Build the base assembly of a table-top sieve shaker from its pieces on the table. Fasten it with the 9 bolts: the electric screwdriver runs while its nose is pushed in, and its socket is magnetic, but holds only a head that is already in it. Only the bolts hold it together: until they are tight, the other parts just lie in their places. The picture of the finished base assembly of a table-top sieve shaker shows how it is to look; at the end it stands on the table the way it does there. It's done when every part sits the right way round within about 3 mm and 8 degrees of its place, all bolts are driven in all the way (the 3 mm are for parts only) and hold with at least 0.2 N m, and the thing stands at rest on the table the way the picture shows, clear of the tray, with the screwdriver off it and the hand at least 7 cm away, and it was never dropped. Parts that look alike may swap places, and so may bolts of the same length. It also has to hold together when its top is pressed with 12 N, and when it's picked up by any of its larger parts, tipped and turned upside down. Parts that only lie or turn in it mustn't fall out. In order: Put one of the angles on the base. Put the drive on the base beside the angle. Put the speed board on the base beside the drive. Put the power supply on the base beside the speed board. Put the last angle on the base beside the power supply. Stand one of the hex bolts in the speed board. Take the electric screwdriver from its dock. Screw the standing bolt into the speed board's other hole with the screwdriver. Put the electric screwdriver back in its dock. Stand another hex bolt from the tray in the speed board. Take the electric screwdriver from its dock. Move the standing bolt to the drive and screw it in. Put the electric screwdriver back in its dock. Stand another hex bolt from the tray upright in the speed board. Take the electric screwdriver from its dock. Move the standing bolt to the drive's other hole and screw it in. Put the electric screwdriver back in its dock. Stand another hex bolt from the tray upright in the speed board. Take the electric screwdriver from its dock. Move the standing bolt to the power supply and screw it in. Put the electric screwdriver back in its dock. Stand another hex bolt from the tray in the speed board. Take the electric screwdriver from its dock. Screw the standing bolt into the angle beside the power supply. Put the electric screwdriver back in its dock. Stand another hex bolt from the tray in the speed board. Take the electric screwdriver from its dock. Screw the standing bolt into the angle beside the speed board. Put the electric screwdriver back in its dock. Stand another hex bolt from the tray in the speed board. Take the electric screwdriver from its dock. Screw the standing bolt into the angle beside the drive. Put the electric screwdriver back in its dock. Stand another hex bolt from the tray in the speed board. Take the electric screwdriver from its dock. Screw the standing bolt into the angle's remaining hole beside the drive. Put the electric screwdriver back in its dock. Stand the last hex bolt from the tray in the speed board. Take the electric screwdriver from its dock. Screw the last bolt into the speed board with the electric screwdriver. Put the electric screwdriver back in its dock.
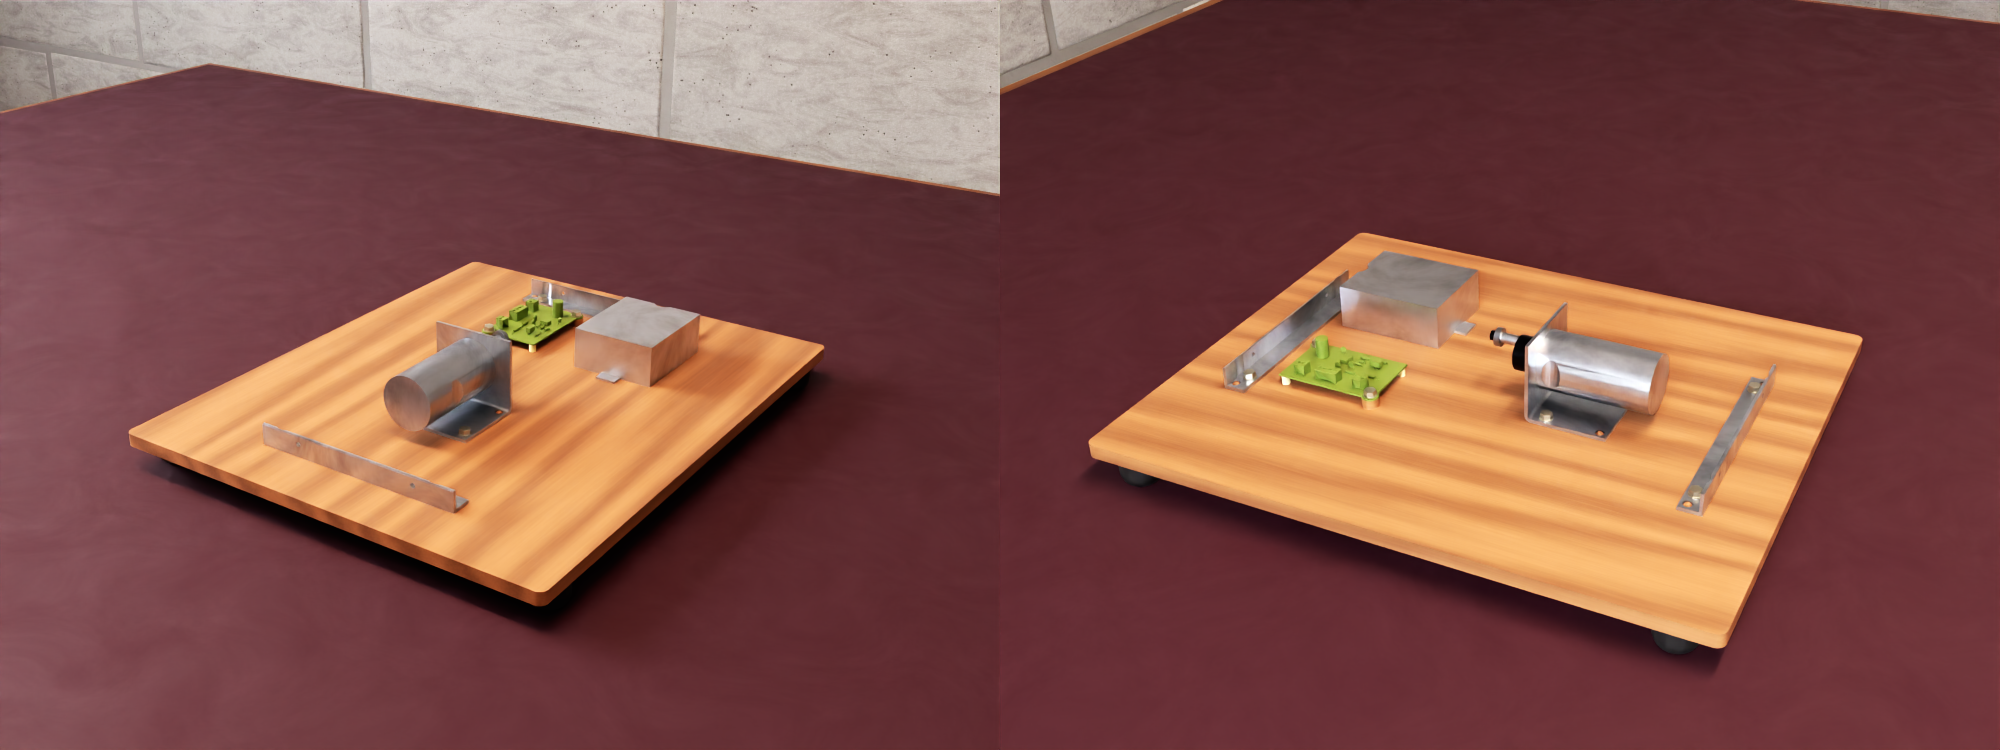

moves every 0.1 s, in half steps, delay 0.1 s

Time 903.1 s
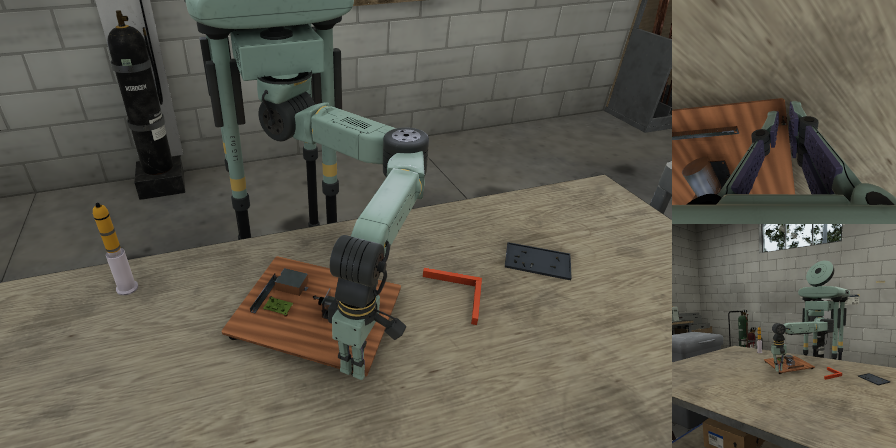C536 R508686398500600500462500407014e536624483

R502498499497492490500
R499498498496498484500
R497496499493500479500
R497496499489502472500
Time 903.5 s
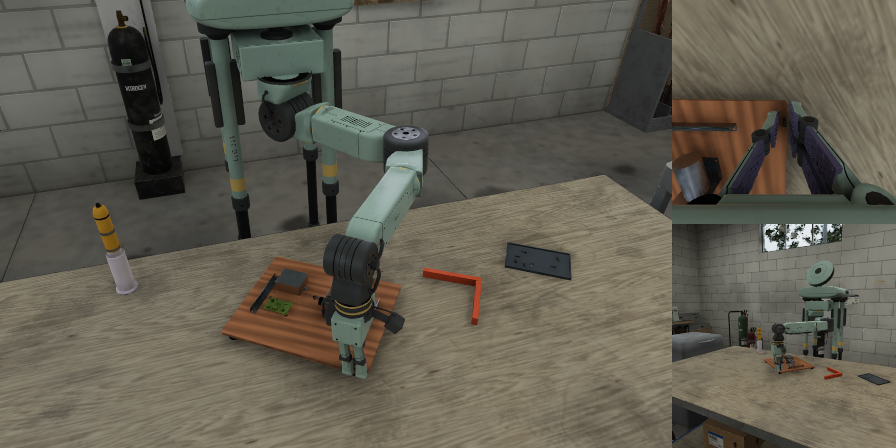C536 R508686397508600497466500406014e536621483

R497498499487502466500
R496498500489500465500
R496500500488500463500
R497500502486500464500
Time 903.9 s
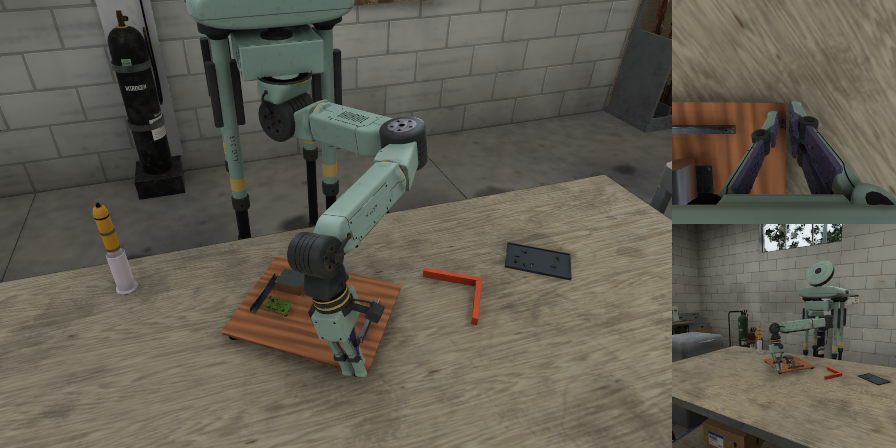C536 R507685397537592487465500406014e533616481

R495500503487500466500
R494500501488500463500
R494502501487500461500
R494500501486500464500
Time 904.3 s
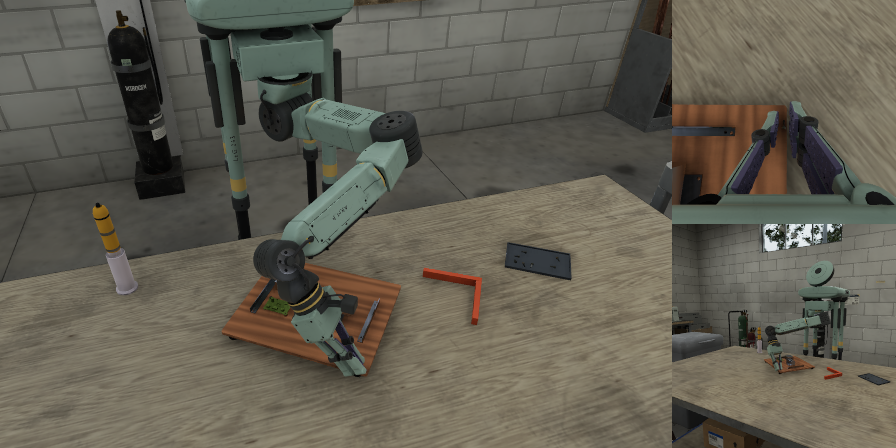C536 R506685398557579479465500406014e527613476

R495500503487500466500
R495502503488500463500
R494504501488500463500
R494504501487500466500
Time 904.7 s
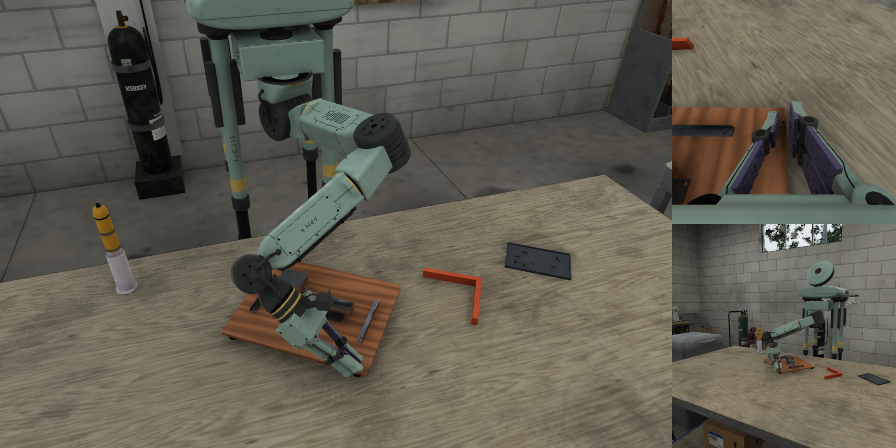C536 R505686398576559472465500406014e519613470

R495504503490500471500
R495504503492500477500
R497502502493500483500
R498500501497500490500
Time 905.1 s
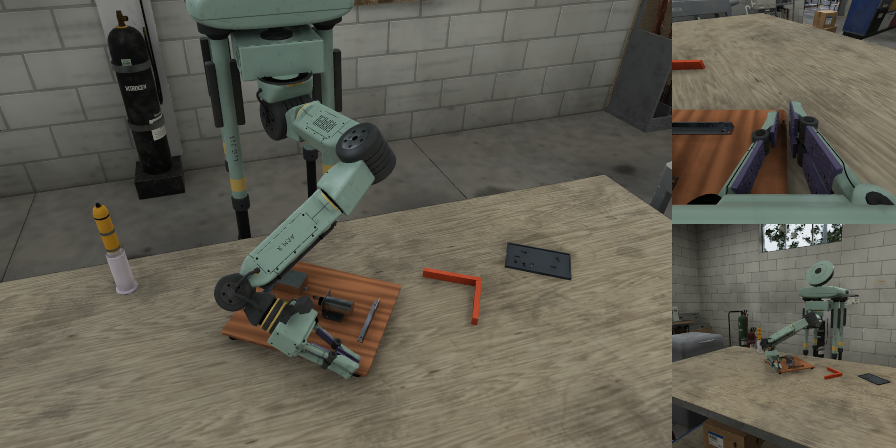C536 R504687399586539468465500406014e513616465

hold
hold
hold
hold
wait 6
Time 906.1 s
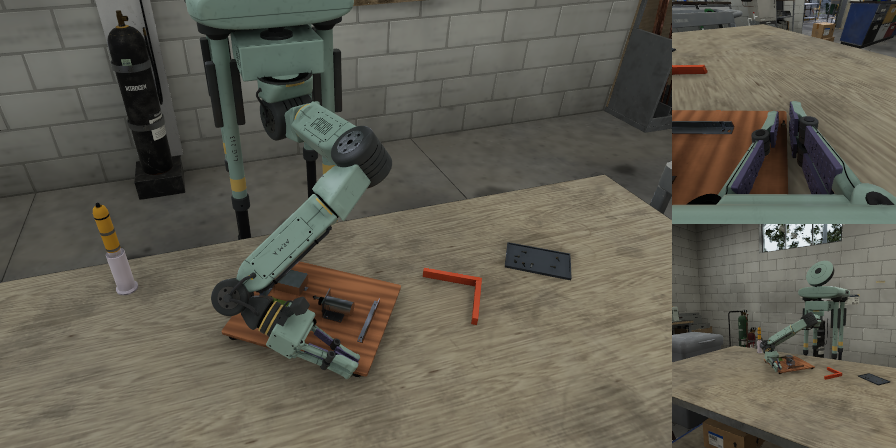C536 R504686399587537468465500406014e512616465

R500498500
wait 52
R500502500
R499504498
R497504499
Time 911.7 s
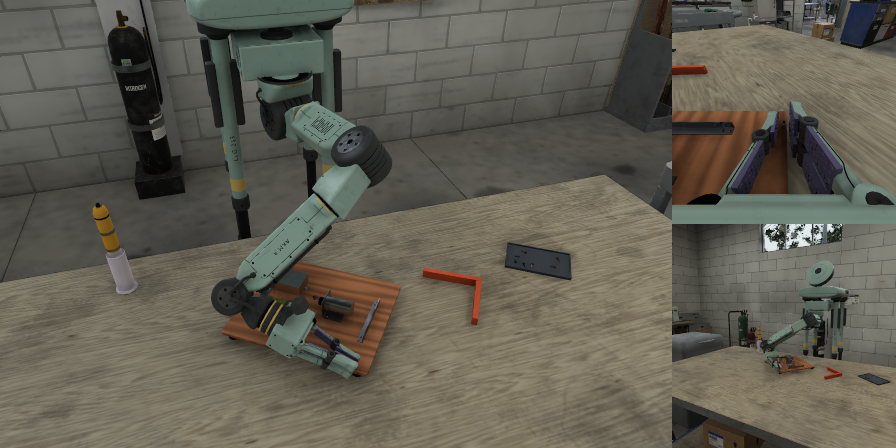C536 R504686399587537468465500406014e512616465

R497502499
hold
R500500500500500500486
hold
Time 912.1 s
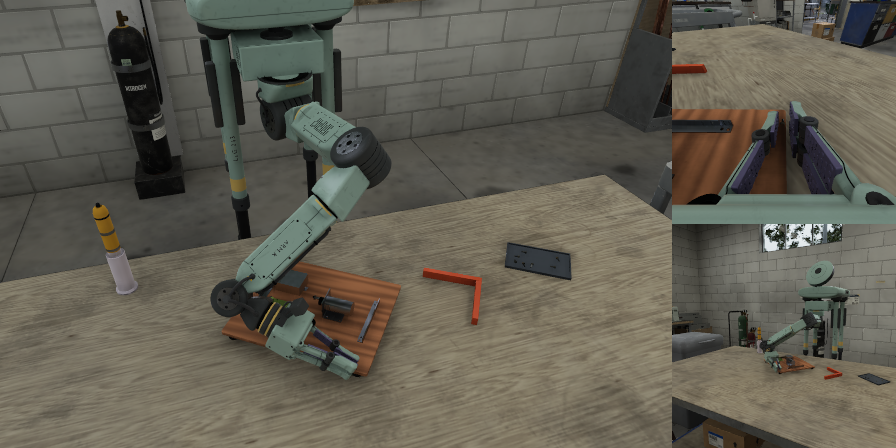C536 R504687399587537468465500406013e512616465

hold
hold
hold
hold
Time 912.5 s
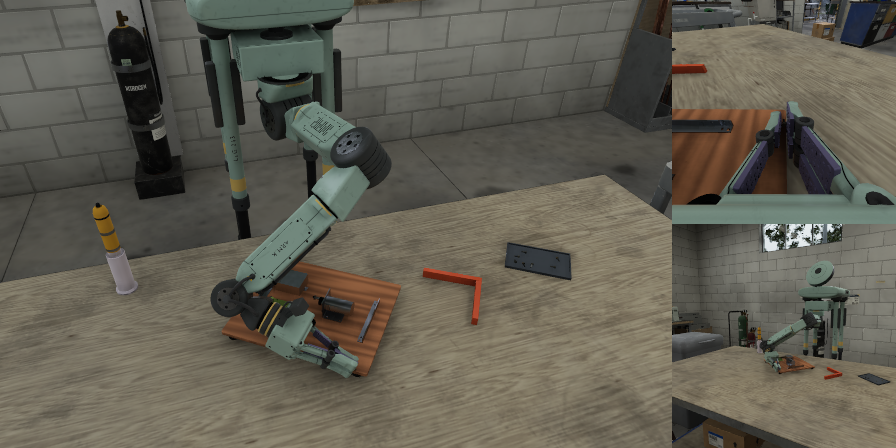C536 R504687399587537468465500406006e512616465

hold
hold
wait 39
R500498500
R499494498
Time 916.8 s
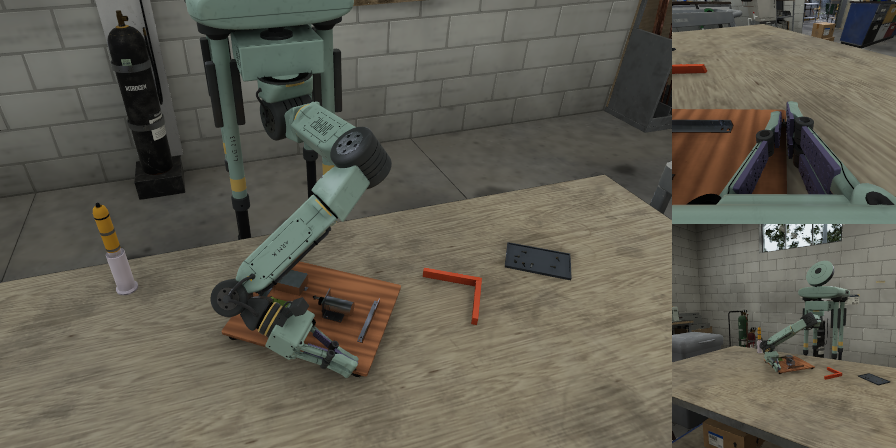C536 R504687399587537468465500406006e512616465

R499488498
R499482498
R498474501501500506500
R498468504504500511500
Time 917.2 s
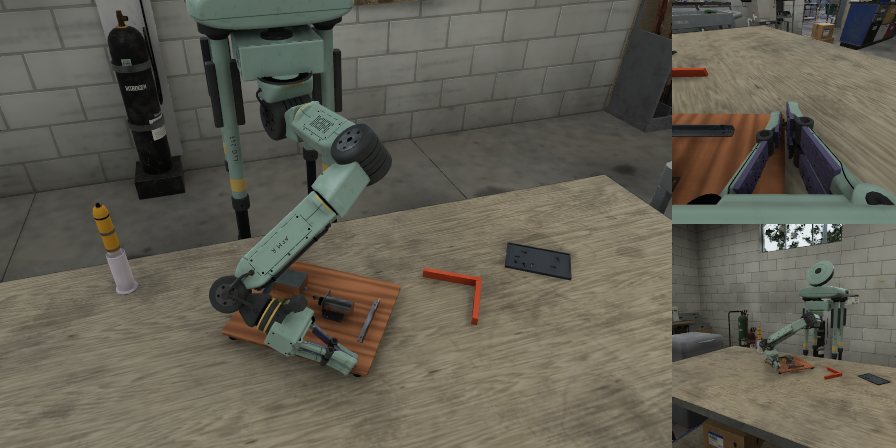C536 R503683399586539468465500406006e513613466

R494460510507500521500
R489454518513502534500
R481458527518502547500
R470466536521502557500
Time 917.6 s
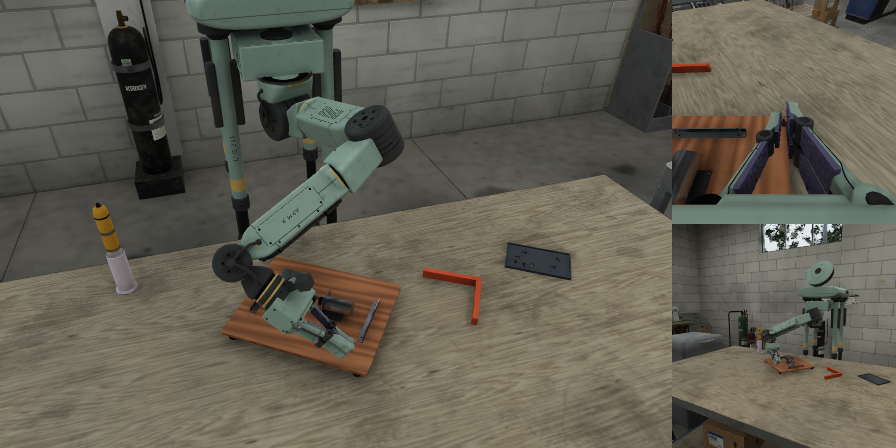C536 R501674402574561471464500407006e522606473

R457478545521502562500
R450488554521502562500
R444496559522504563500
R442502560523504565500
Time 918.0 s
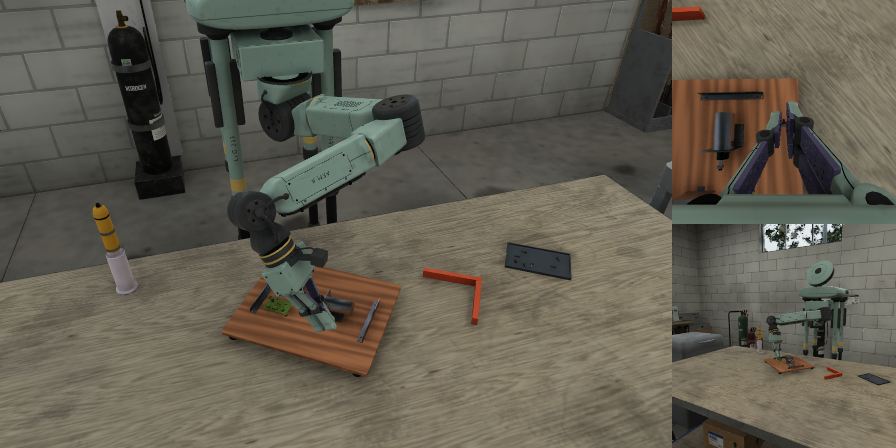C536 R489670415532593484462497408006e535607485

R444506559524502562500
R446510558524502558500
R451520555519502549500
R462528547515502538500
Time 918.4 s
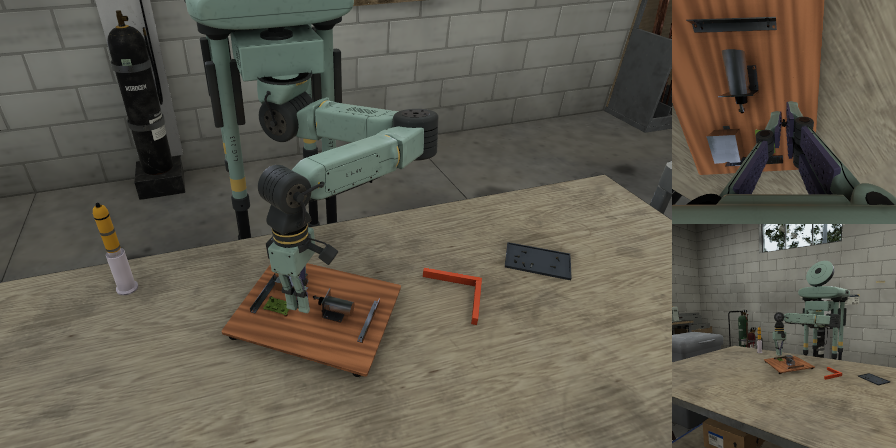C536 R478673428494600498461496408006e543619493

R473536534509502525500
R482538522505502513500
R490532510503500505500
R495520503
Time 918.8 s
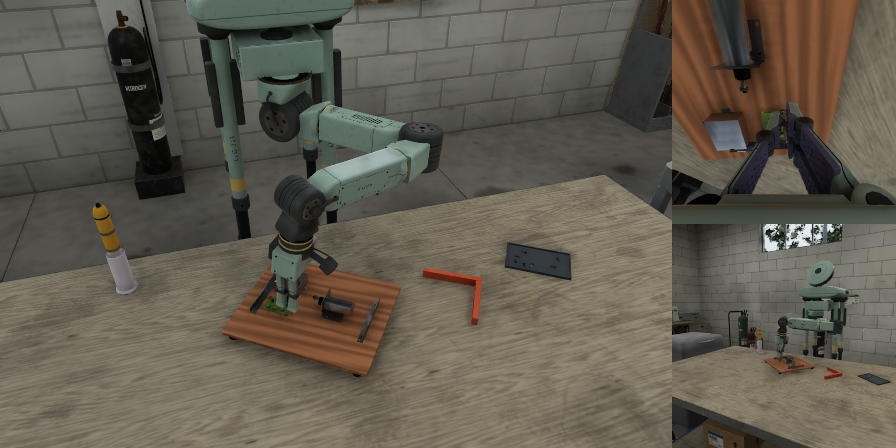C536 R475679432485599502461496408006e546627496

hold
R500502500
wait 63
R500502500
R500506500
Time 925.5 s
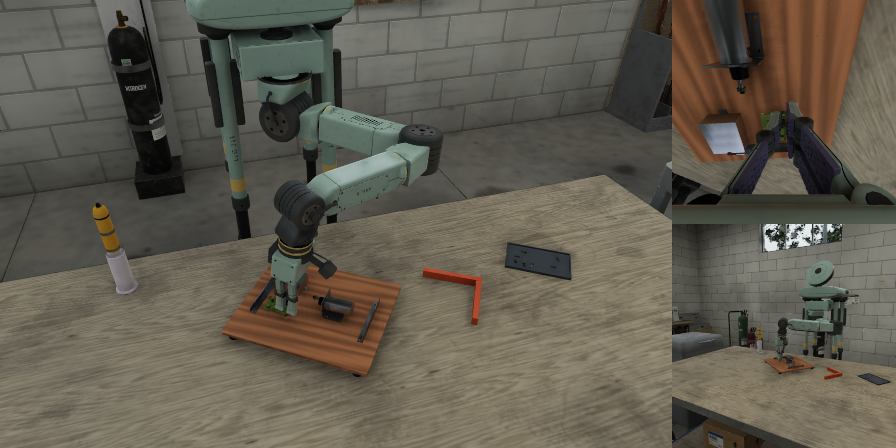C536 R475681432485599502461496408006e546628496

R500510500
R498508501
R498504501
R500502500
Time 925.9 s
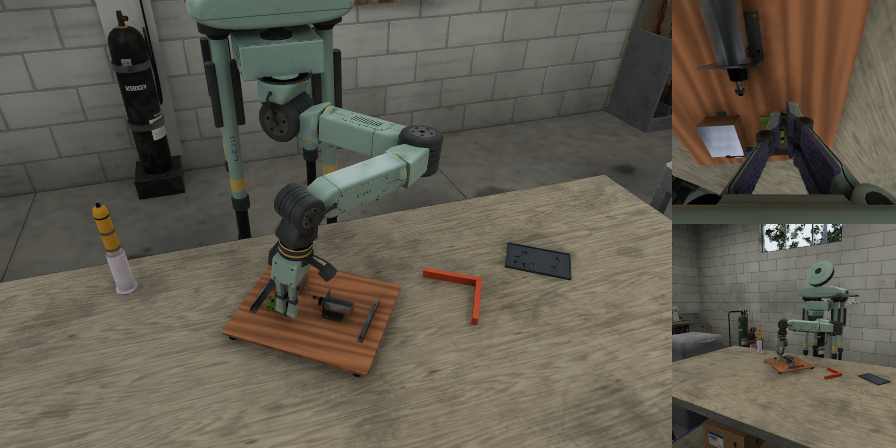C536 R474682432485599502461496408006e546628496

hold
hold
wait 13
R499504498
R499510498
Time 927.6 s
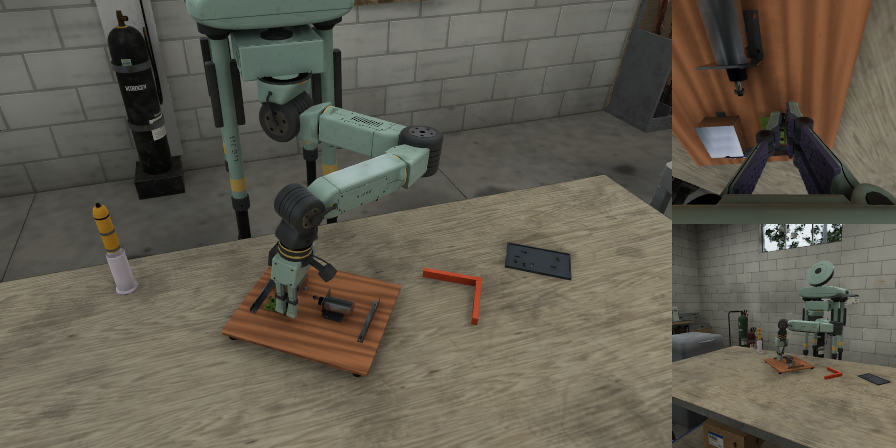C536 R475683432485599502461496408006e546629496

R500510500
R498506501
R501504502
R501506502
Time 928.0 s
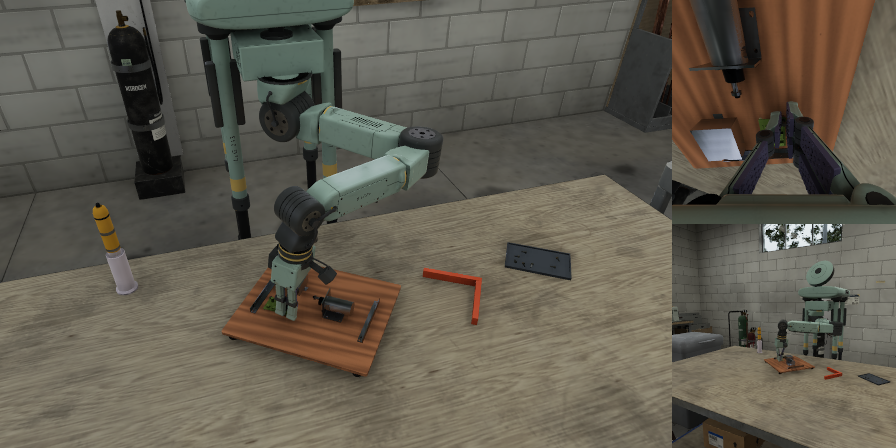C536 R474684432485599502461496408006e546629496

R500506500
R500504500
hold
hold
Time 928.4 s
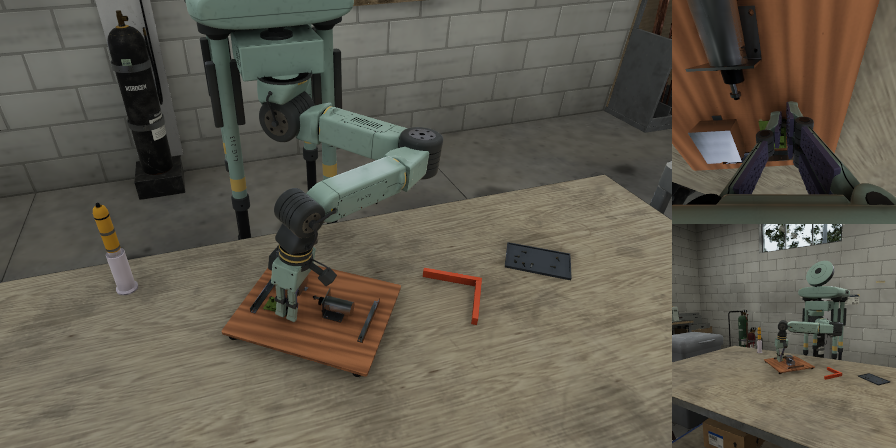C536 R474685432485599502461496408006e546630496

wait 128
R500500500500500500514
R500500500500500500505
hold
R500500500
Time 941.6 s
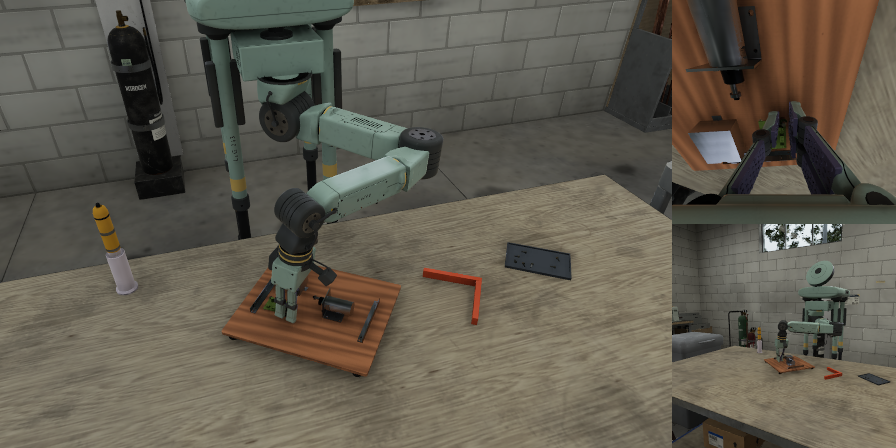C536 R474685432485599502461496408010e546630496

R500496500
R500488500
R498482501
R492472502500506500500
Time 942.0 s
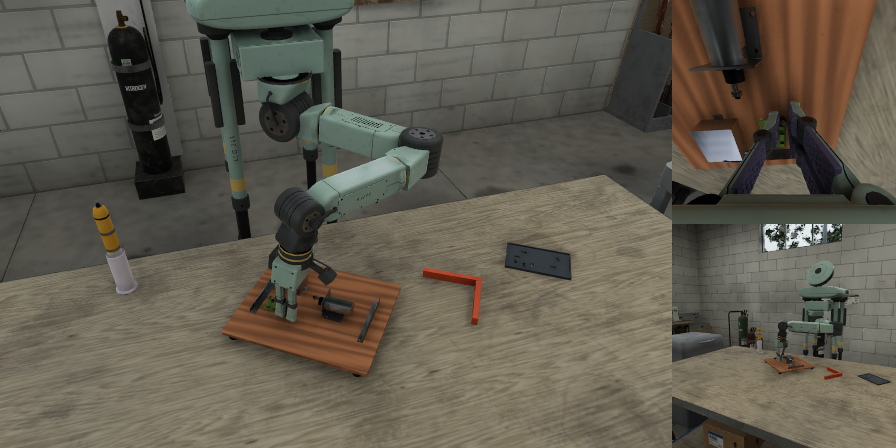C536 R475683432485599502461496408011e546628496

R486462503500512500540
R475454509499522498540e487482482
R461454517501534497540
R443458525500544496539
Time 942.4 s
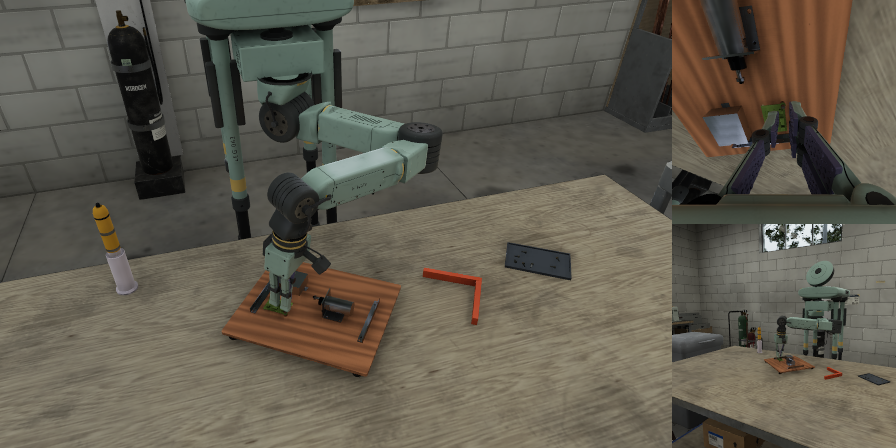C536 R470675434486599504449496414022e543625492

R426462532498548497500
R416470538498552497500
R411478541498554497500
R406480542498554497500
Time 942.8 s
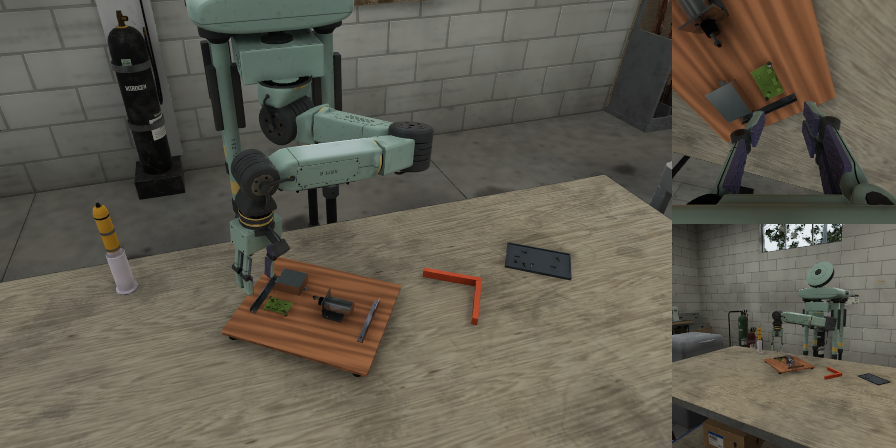C536 R452667442492599506418497442056e535619482

R405478543498554497500
R407476543497552499500e434488441
R409476542497552499500
R406476544497554499500
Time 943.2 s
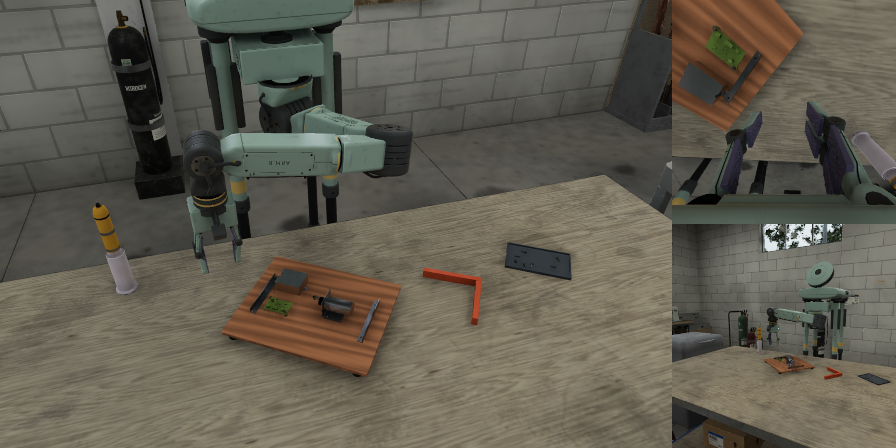C536 R434662451496600507403498475056e520615470

R405476543497552499500
R403472539496554500500
R404476538496554500500
R406478537496552500500e407458474
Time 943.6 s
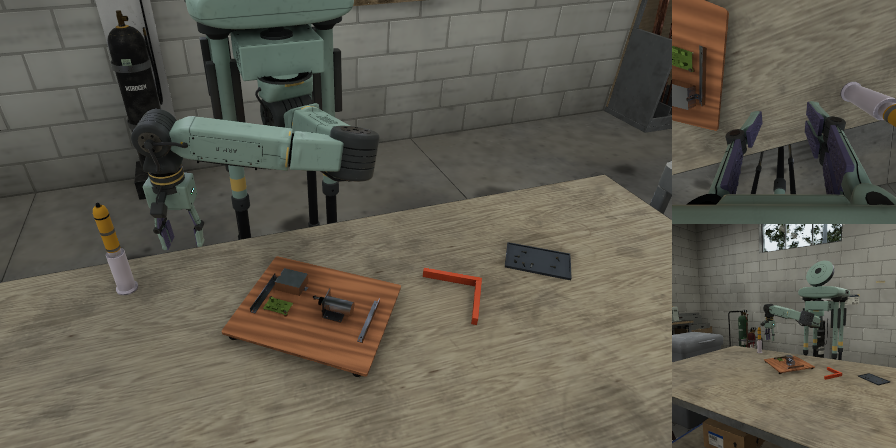C536 R413657460500600504401499515056e500611460

R404478538497552502500
R412478536497550502500
R428480532497542502500
R445482524497532502500
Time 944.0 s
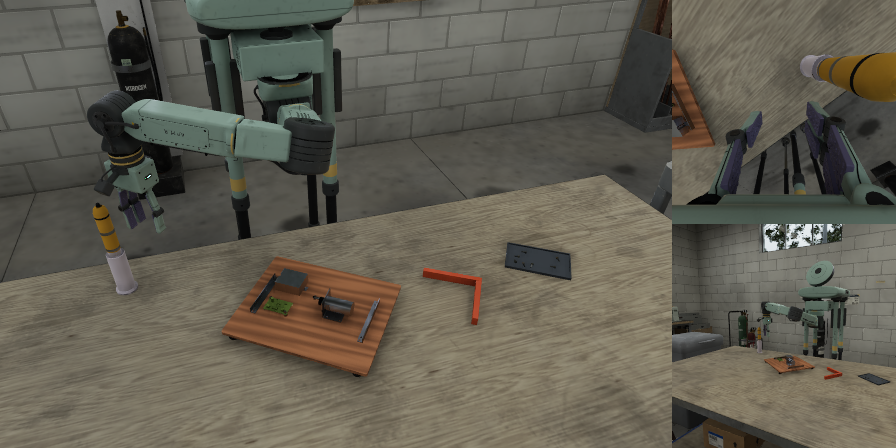C536 R394652468501600501414500551056e480604457

R463488516499522503500
R481494506499512503500
hold
hold
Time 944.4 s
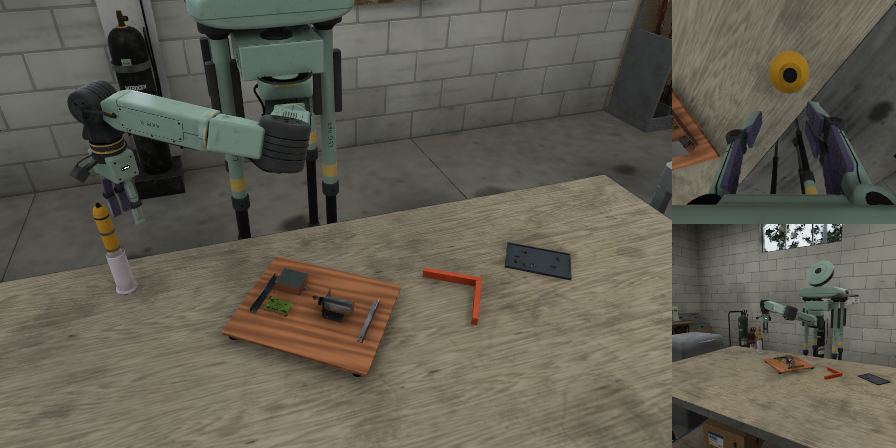C536 R387650471500600500422500563056e475604457

R500500500
hold
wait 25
R498502497
R494504490
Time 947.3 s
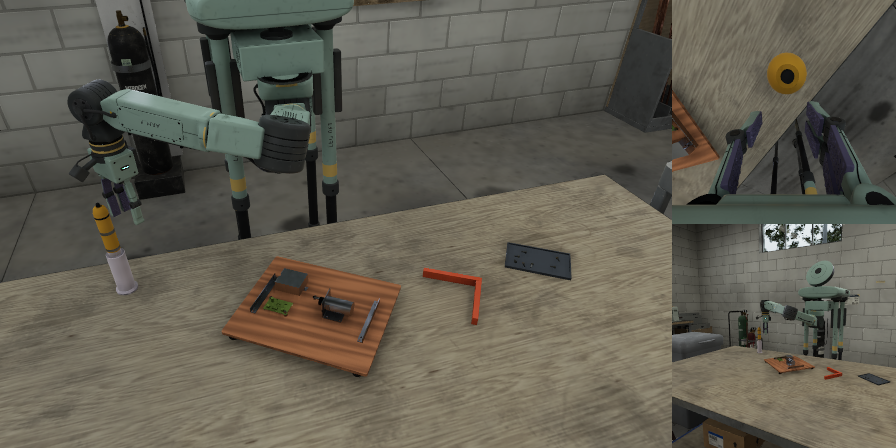C536 R387650471500600500422500563056e475604457

R486506483
R477508476
R473508472
R471508468
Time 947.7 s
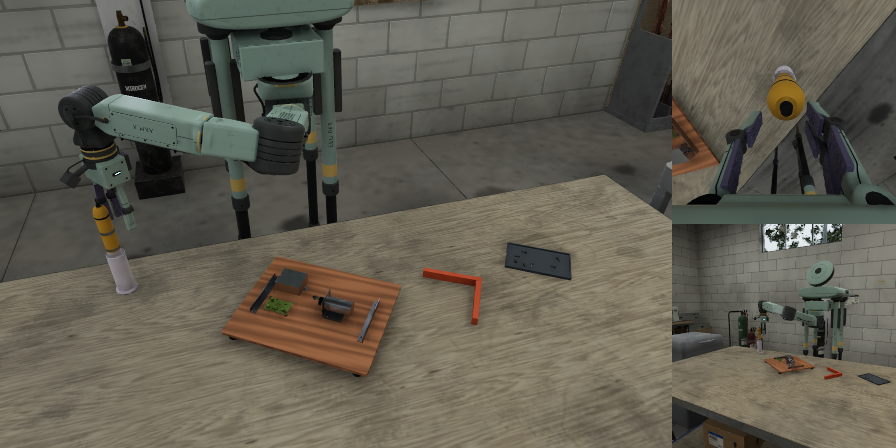C536 R383651466500600500422500563056e471605456

R475508468
R482504476
R489502485
R492500491
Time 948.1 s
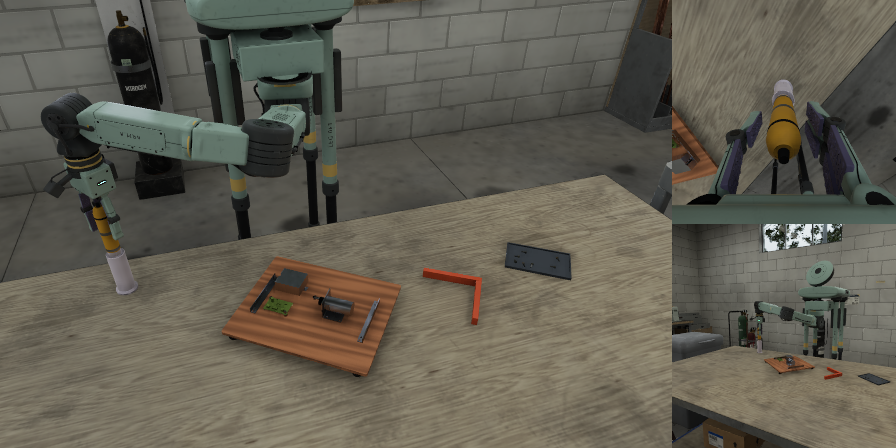C536 R378652461500600500422500562056e467605456

R495500496
R499500498
R500500500500500500460
R500500500500500500460
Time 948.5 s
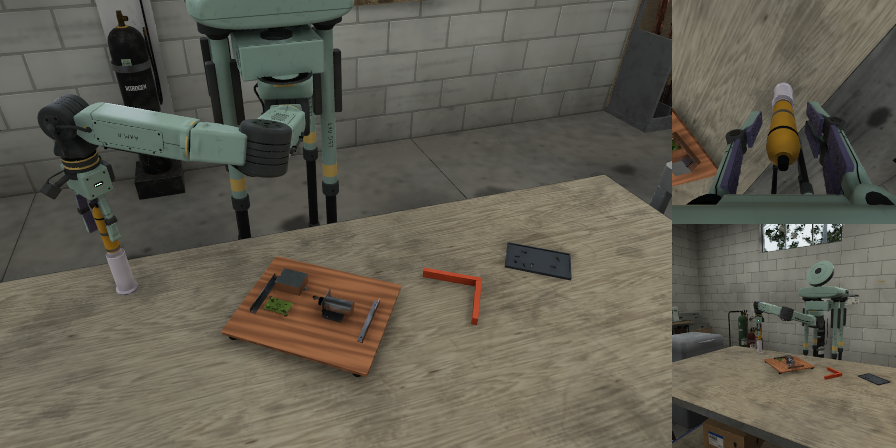C536 R378652461500600500422500563054e467605456

R500500500500500500460
R500500500500500500460
R500500500500500500463
hold
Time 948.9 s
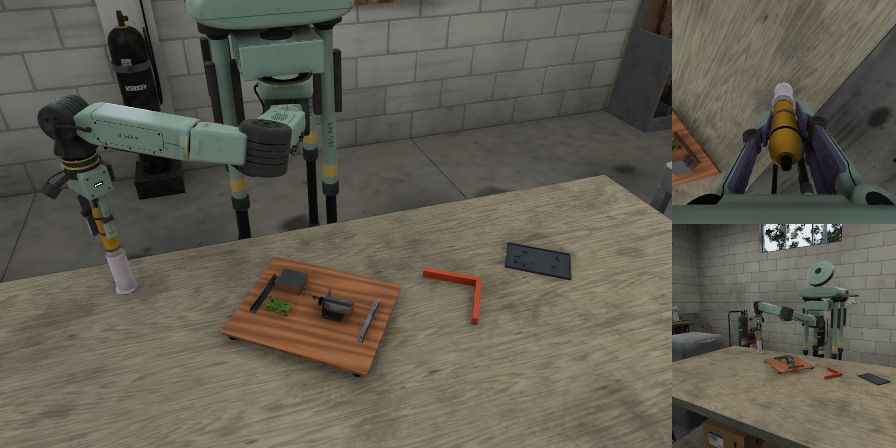C536 R378652460500600500422500563029e467605456

hold
hold
hold
hold
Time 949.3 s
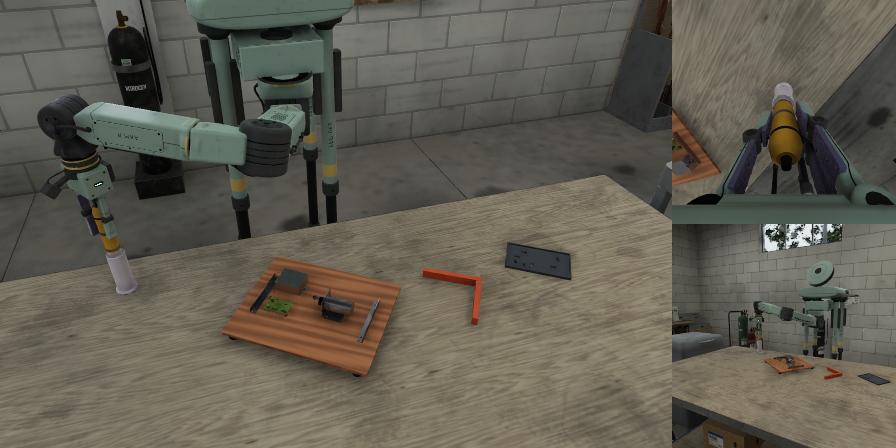C536 R378652461500600500422500563029e467605456

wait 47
R500500500
R500492500
R500482500
R500464500
R500446500
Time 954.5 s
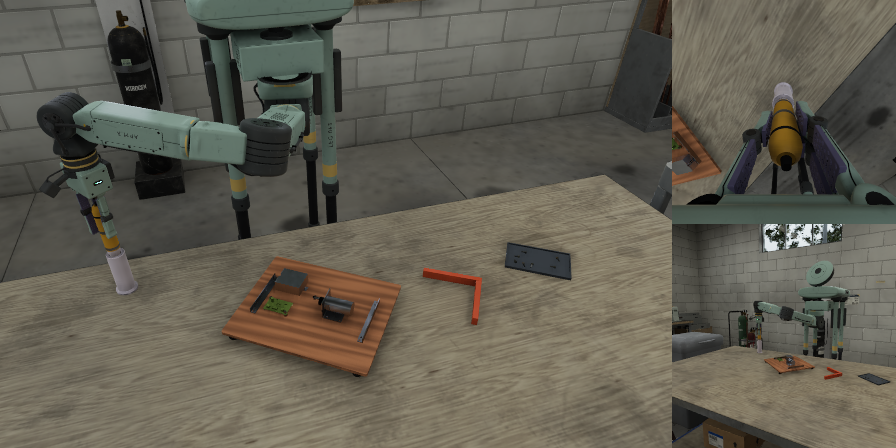C536 R378650460500600500422500563029e467603456

R501430502
R503422501
R504420500
R508426498
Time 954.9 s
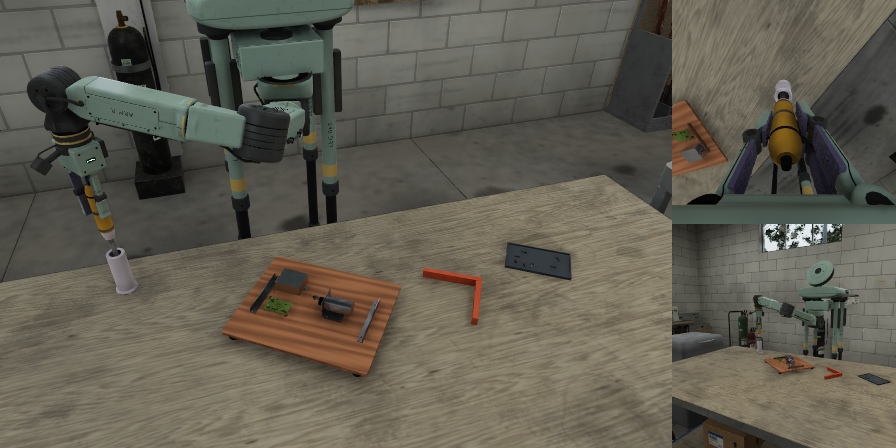C536 R378635461500600500422500563029e465596459

R522440494
R540460493
R564480487500498500500
R584494482500496500500e576512501
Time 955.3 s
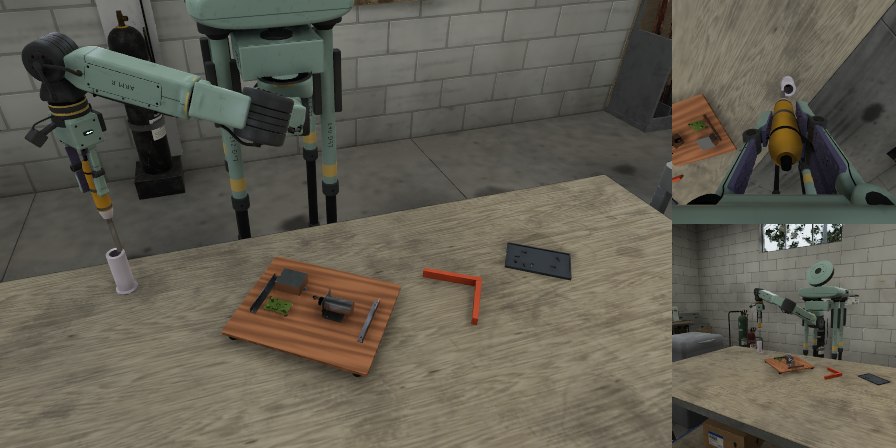C536 R385624459500600500422500563029e473592461

R594506479
R601514475500496500500e596508515
R603512474501496497500e601490528
R604508476
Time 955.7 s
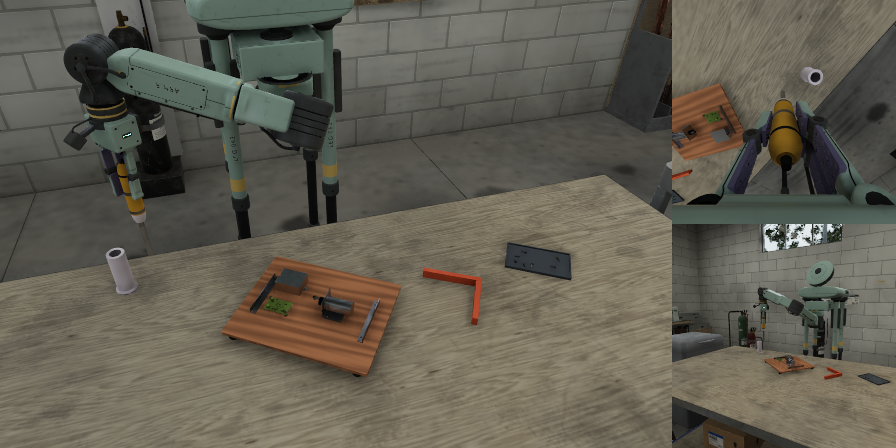C536 R408626453499600500420500560029e493593463

R604508476502498499500
R600512473500496500500e586508538
R597508473e581490550
R598506474501496497500
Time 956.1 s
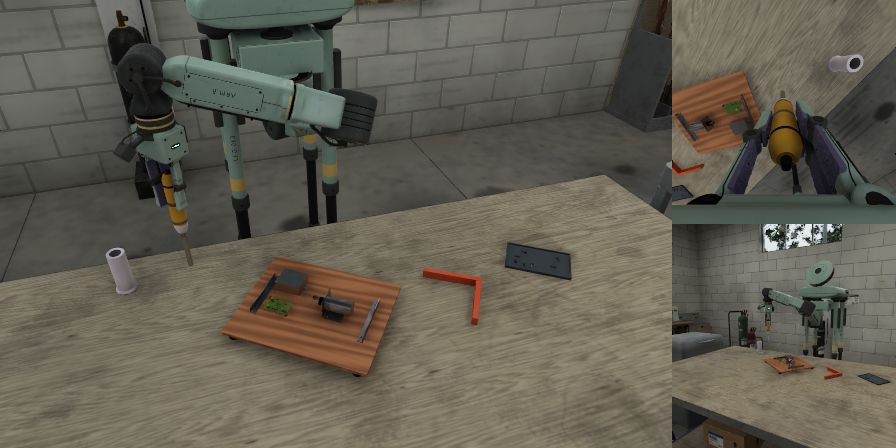C536 R430629447499600500419500558029e513594471

R603504474
R604508473500496500500e569498557
R605510470e565494562
R603510471499496498500
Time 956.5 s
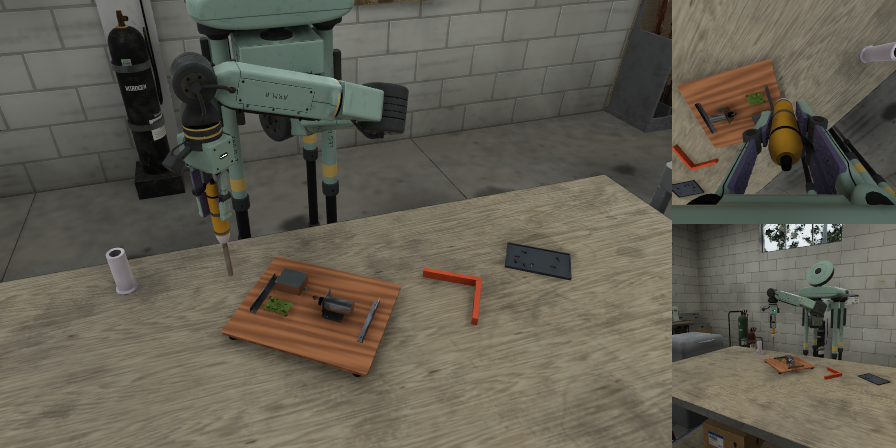C536 R450630442500600500417500556029e528595483

R595520474e548508549
R582528479e539496549
R566534483500498500500
R546536488500498500500
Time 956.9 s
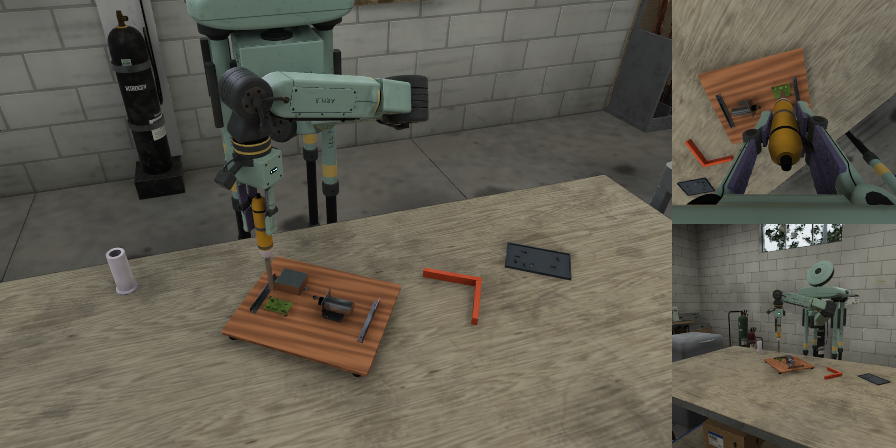C536 R470636436500600500416500555029e537597492

R528534493
R512524498
R502512499
R500502500
